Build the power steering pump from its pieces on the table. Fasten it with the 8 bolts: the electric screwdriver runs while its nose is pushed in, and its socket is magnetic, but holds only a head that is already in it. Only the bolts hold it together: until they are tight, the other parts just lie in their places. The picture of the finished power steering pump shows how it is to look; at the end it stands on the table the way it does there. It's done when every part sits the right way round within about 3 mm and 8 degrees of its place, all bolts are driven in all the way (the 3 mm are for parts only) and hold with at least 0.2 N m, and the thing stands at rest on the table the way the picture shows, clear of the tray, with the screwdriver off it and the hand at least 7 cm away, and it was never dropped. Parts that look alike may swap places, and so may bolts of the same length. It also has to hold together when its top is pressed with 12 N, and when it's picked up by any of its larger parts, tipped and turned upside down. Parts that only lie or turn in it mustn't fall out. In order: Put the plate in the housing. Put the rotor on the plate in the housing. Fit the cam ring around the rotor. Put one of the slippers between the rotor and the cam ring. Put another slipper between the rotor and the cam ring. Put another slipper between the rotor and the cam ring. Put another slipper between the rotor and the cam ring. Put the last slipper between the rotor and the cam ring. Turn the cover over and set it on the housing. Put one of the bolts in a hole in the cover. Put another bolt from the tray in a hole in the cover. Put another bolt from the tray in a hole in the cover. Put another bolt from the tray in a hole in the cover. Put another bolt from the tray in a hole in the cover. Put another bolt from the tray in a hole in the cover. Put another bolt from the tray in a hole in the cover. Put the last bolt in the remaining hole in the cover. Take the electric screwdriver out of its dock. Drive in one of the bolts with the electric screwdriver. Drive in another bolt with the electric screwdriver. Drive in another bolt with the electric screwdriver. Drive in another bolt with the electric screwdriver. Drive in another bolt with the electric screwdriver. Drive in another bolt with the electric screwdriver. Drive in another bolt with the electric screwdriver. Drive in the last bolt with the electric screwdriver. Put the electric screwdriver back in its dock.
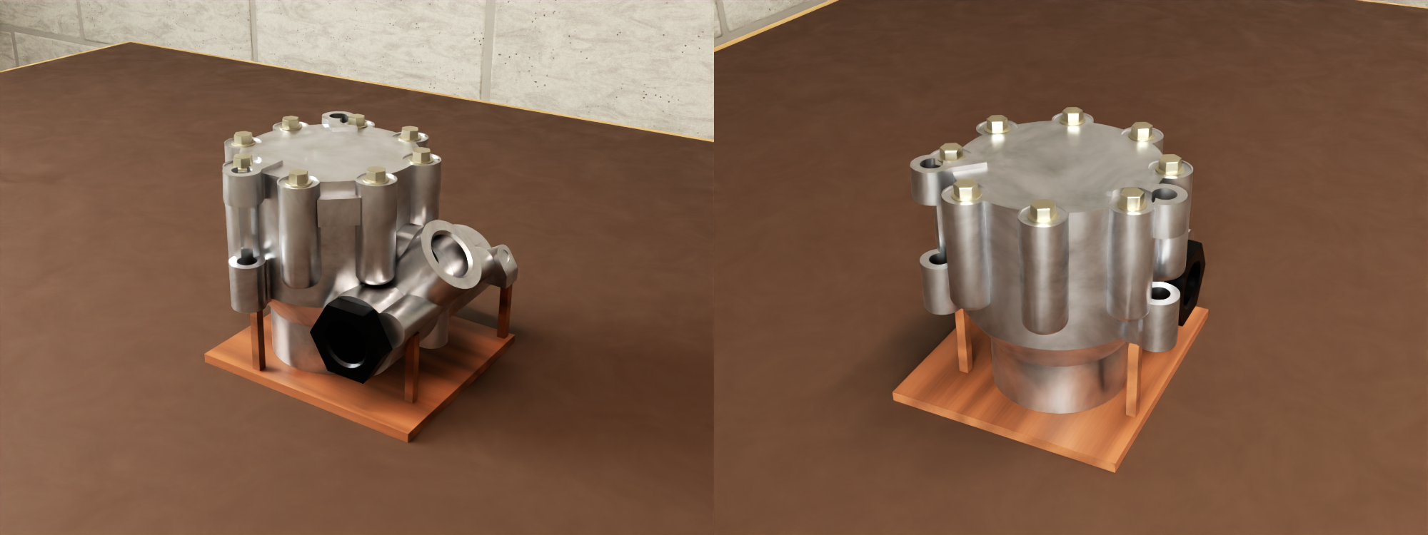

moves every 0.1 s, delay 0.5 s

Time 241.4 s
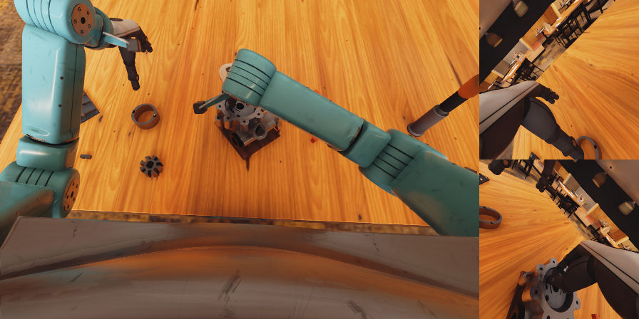C567 R495617341500600504482496598000t517539624i518556626m507545563e565587286 L443601355500600500495500400096t515512623i521394624m504394625e416594277 E503566

hold
R500502500t504524489
hold
hold
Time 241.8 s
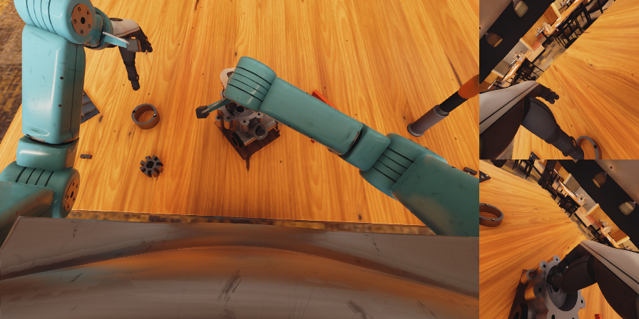C567 R496620341500600505481495598000t518539624i518556626m507545563e566588285 L443601355500600500495500400096t515512623i521394624m504394625e416594277 E503566

hold
hold
hold
hold
hold
hold
Rt503524489
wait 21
R501502500500499500500
R501502500500497500500
R501502500500497500500
R501502500500498500500
hold
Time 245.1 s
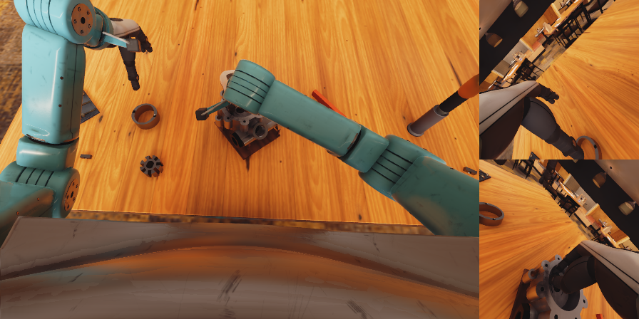C567 R495621341499600505481495598000t518538624i518555626m507545563e566589284 L443601355500600500495500400096t515512623i521394624m504394625e416594278 E503566

hold
Rt502524489
hold
hold
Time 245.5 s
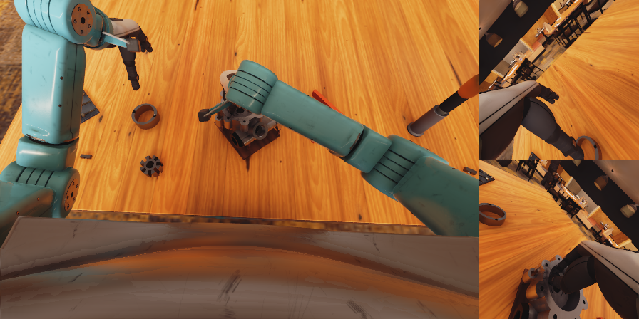C567 R495621341499600505478495597000t518539624i518555626m507545563e567589284 L443601355500600500495500400096t515512623i521394624m504394625e416594278 E503566

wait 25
Rt501524489
R501503501499499500500
R502503501500498500500
Rt502524489
R502503500500498500500i503478490
hold
hold
hold
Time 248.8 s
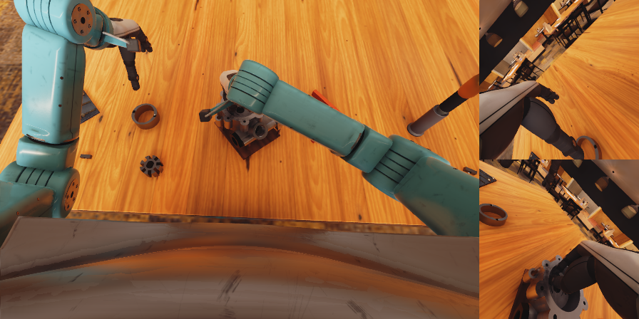C567 R495621341499600505477495597000t517538624i518555625m507545563e567589284 L443601355500600500495500400096t515512623i521394624m504394625e416594278 E503566

hold
hold
Ri505477489
hold
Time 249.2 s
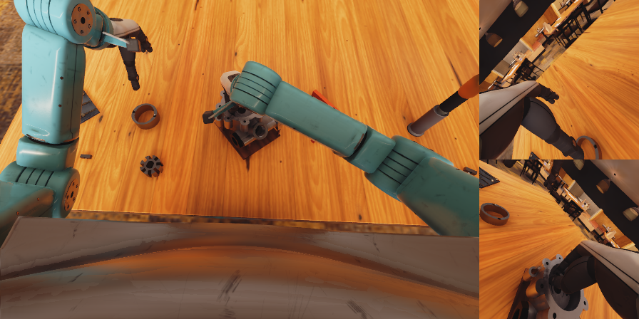C566 R497620339498600505474494596000t517539624i516556626m507545563e570587283 L444599353500600500496500400096t515512623i521394624m504394625e418592275 E503566

hold
Rt502523489
hold
hold
hold
hold
Rt501524490
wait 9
Rt501524489
hold
hold
hold
hold
hold
hold
hold
R499499500500498500500
R498499500500497500500
R498499500500496500500
R499500500500497500500
hold
hold
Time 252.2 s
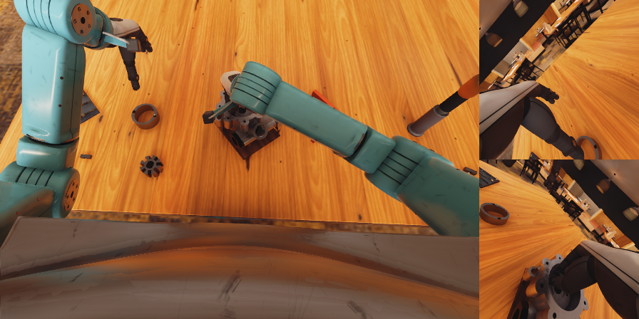C567 R496622341498600505475494597000t516539624i516556625m507545563e568589284 L443601355500600500495500400096t515512623i521394624m504394625e416594277 E503566

hold
R500499500
hold
Rt501523489
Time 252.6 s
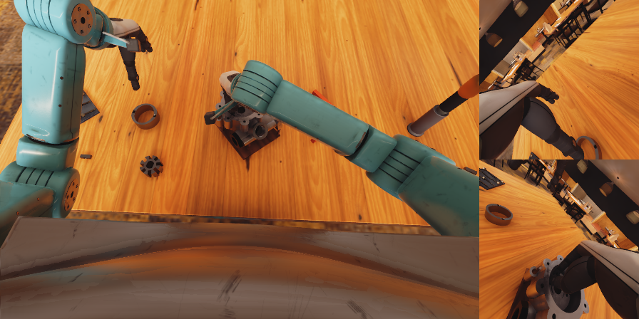C567 R495622341498600505470494595000t516539624i516556625m507545563e569588284 L443601355500600500495500400096t515512623i521394624m504394625e416594277 E503566

hold
hold
hold
hold
Rt500523490
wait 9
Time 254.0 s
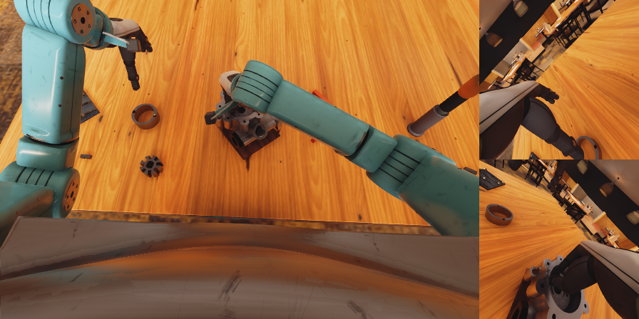C567 R495622341498600505470494595000t516539624i516556625m507545563e569588284 L443601355500600500495500400096t515512623i521394624m504394625e416594277 E503566

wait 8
Ri504477489
hold
R500501500t500519492i504481492
Rt500507498i500493498
Rt501500500i499500500
Rt501499500i499501500
Rt500499500i499502500
Rt500498499i499502499
R500500500t500495499i498505499m500500501
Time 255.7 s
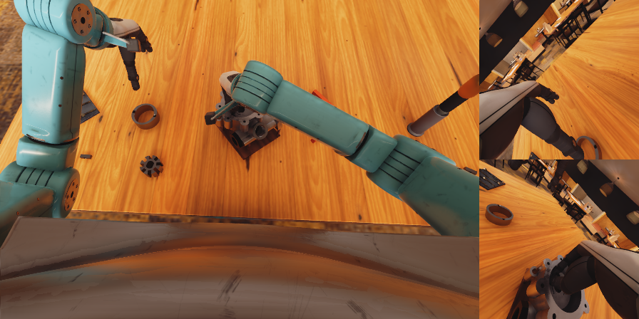C567 R495622341498600505470494595000t515538624i518556626m507545563e569588284 L443601355500600500495500400096t515512623i521394624m504394625e416594277 E503566

Rt500493500i499506500m500498504
Rm500497506
Rt500497501m500500505
Ri500503500m500500504
hold
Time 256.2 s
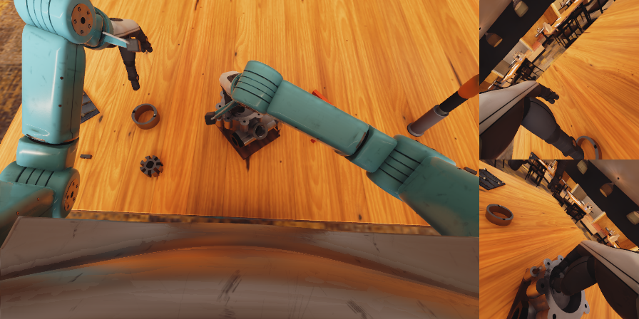C567 R495622341498600505470494595001t516535624i516558625m507545563e569588284 L443601355500600500495500400096t515512623i521394624m504394625e416594277 E503566

Rm500500502
Ri499503500m500500502
Rt499499500m500500502
Ri499503501m499500502
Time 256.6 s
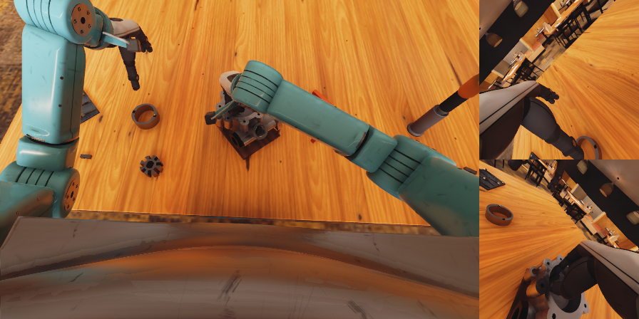C567 R495622341498600505470494595008t515530624i515563625m507543569e569588284 L443601355500600500495500400096t515512623i521394624m504394625e416594278 E503566

Rm499500502
Rm500500502
hold
Rt501500500
Ri500503500
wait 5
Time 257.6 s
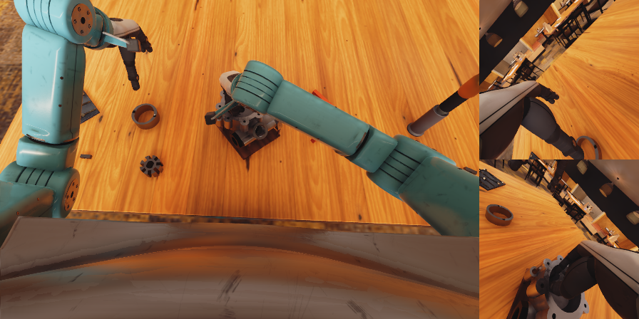C567 R495622341498600505470494595009t515529624i515564625m507543574e569588284 L443601355500600500495500400096t515512623i521394624m504394625e416594278 E503566

Rt501499501i499503501
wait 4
Rt501500500
hold
Rt501500499
Ri500502500
hold
hold
Ri500502501
hold
hold
hold
R499501500
Rt501499501
Rt500499501i500501500
R499501500500499500500
hold
hold
Ri500502500
hold
hold
Ri500502500
hold
Rt500500499
hold
Rt500500499
hold
Rt500502500i500499500
Rt500506499i501495499m500500498
